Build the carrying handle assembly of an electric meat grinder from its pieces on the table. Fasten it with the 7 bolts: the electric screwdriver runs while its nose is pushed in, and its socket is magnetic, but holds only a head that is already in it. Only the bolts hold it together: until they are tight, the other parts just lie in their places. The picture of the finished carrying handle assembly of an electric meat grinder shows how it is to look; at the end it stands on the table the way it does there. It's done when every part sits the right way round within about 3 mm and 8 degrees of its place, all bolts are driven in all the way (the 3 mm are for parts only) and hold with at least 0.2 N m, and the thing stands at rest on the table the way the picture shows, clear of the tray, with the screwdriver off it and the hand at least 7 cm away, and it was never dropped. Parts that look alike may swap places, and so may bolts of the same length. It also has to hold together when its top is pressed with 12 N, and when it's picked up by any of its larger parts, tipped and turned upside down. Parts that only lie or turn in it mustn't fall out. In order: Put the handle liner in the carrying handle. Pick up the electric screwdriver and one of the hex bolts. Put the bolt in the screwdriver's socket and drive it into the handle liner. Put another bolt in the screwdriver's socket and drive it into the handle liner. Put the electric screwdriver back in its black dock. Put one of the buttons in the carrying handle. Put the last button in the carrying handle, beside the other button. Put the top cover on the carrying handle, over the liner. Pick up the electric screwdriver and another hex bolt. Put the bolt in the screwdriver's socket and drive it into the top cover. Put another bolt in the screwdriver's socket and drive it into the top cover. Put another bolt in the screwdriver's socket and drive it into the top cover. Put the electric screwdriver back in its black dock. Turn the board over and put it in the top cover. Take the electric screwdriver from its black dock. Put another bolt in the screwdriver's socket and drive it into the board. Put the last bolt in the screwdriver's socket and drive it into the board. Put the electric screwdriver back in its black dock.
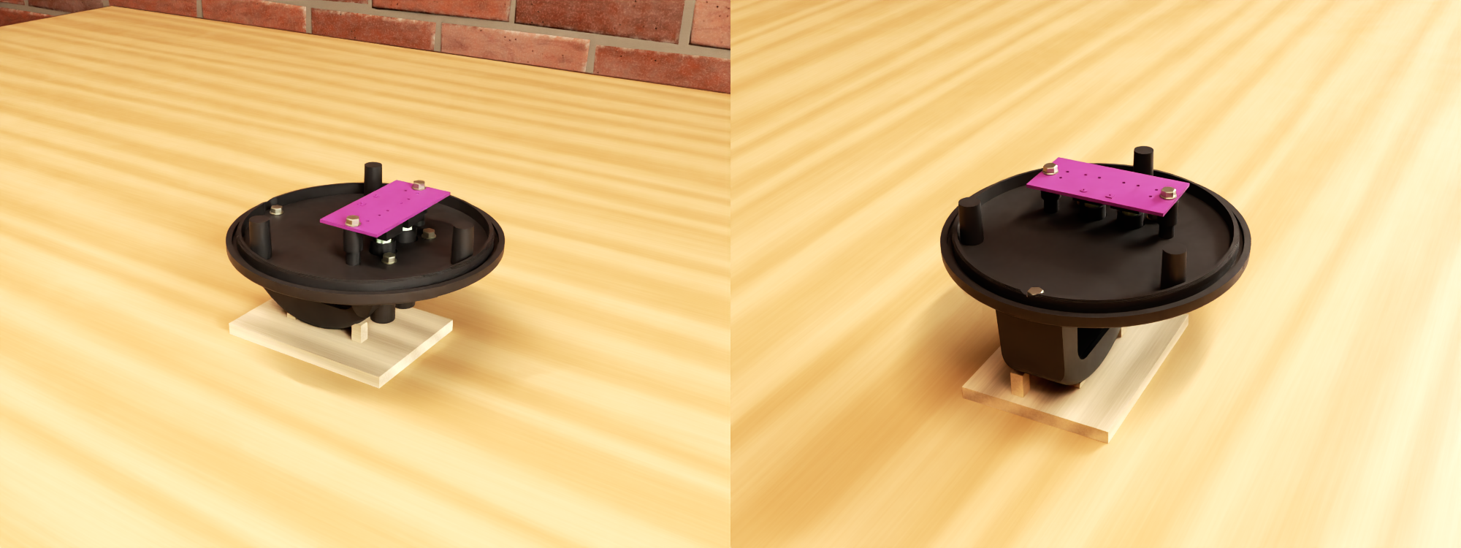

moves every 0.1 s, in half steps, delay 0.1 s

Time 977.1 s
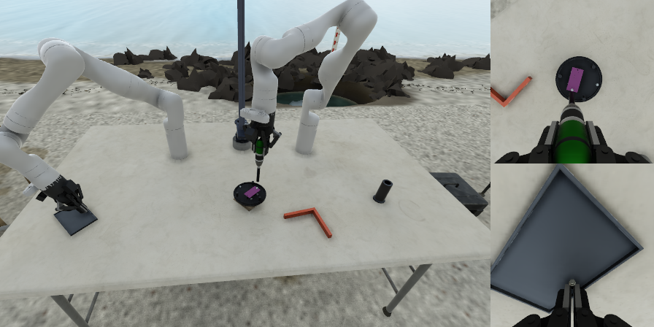C539 R348677405532595500492502600002e370549431 L516621419497600502415496552030e584524457

R522462499494482496500
R538462500492470494500
R552468499489458489500
R566478498483448485500
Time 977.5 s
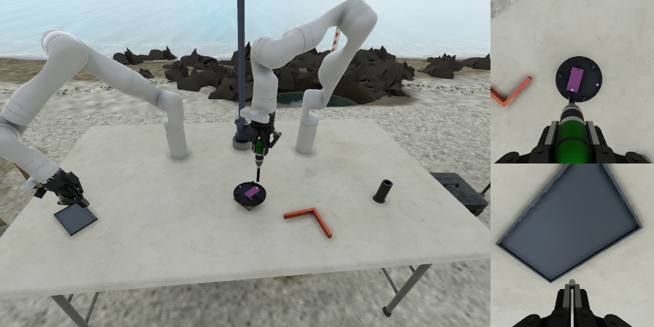C539 R354669404535594501475508596002e372544434 L516621419497600502415496552030e584524457

R572484500479442485500
R578488501477440483500
R582488499477440483500
R580490499475440480500
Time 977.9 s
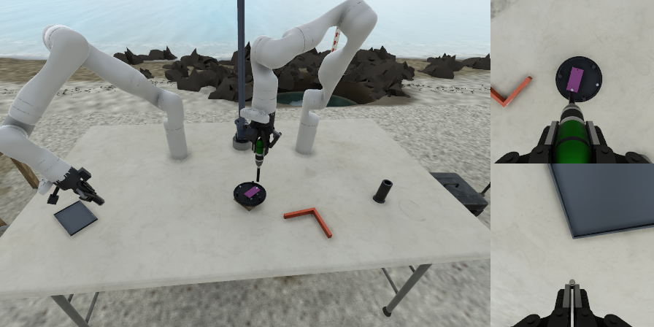C539 R369667403545589504439527574002e373541437 L516621419497600502415496552030e584524457

R580490499473440480500
R580490501471442478500
R582488501469444478500
R580488501469444478500
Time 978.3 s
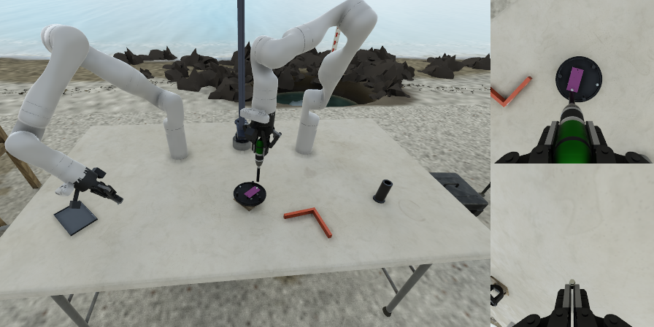C539 R386665402555583509420549533002e372540439 L516621419497600502415496552030e584524457

R580488501467446478500
R578490499465446476500
R578488499465448476500
R580490499465448476500
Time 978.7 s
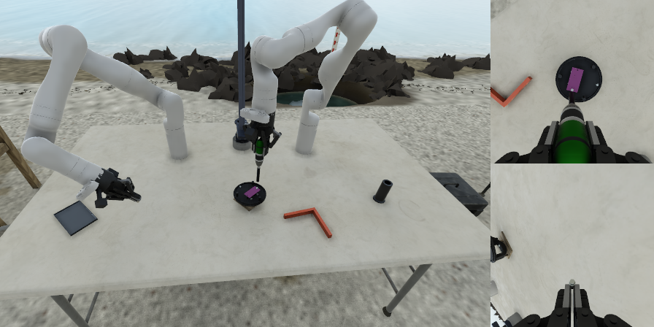C539 R403663400563576514425565485002e370541440 L516621419497600502415496552030e584524457

R580490499464450474500
R578490499462452472500
R578490499460454471500
R578490499458454473500 L494496498
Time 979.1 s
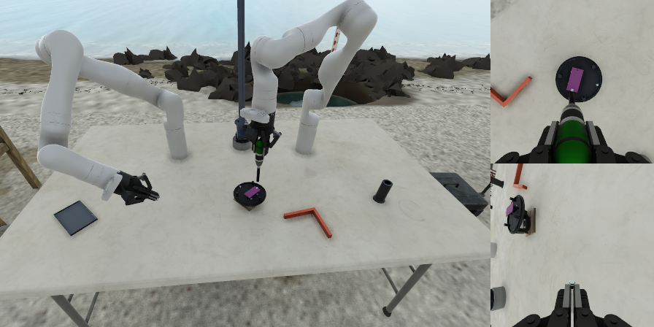C539 R422661399571567519452567443002e366545438 L516621419497600502415496552030e584524457

R578490499458454473500 L486494495
R580488499458456471500 L473490490
R580488499458458469500 L457484485
R580488499456460469500 L441474478
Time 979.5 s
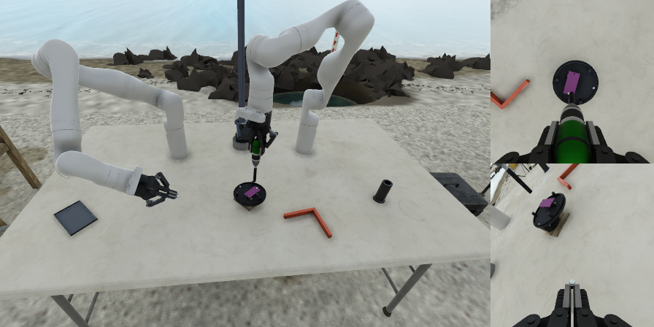C539 R441658398577559524490549413002e363552435 L512619417497600502414496552030e582525455

R580488499454462469500 L426470473
R578488501456464469500 L418468471
R576488505460468473500 L418472473
R574492509467476478500 L425480475
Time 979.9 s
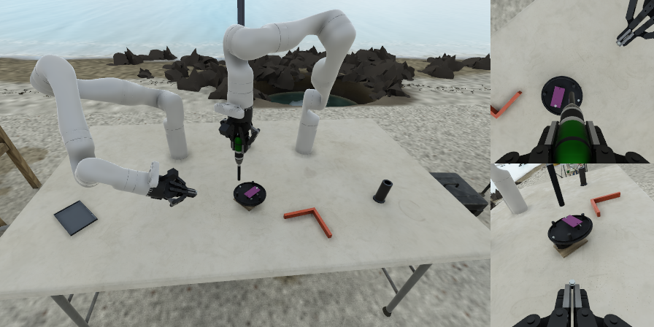C539 R461654398582549530527512405002e359564428 L494612411497600503415496552030e564534447

R569494510475482482500 L433490478
R559498512485490489500 L445500483
R547498511492496496500 L459504485
R533498510 L475506490
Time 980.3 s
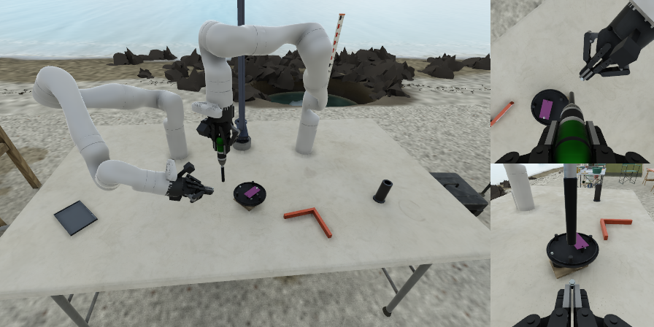C539 R475652401583546532537497407002e361569423 L481611407497600503415496552030e550541444

R518500507 L486504493
R508500502
L498500500
R500500500
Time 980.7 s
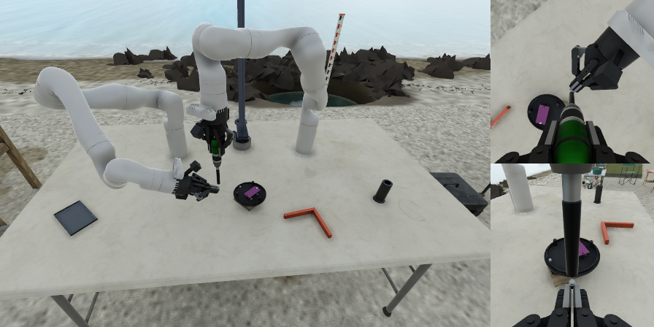C539 R477652402583546531537497407002e362569423 L480612406497600502415496552030e548542444

hold
hold
hold
hold
hold
hold
hold
hold
L500498500
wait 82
L500500500
L500504500
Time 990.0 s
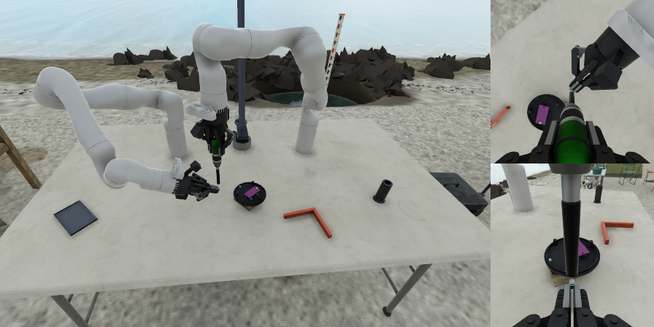C539 R477652402583546531537497407002e362569423 L480612406497600502415496552030e549542444

L500510500
L498516500
L498516500
L500512500
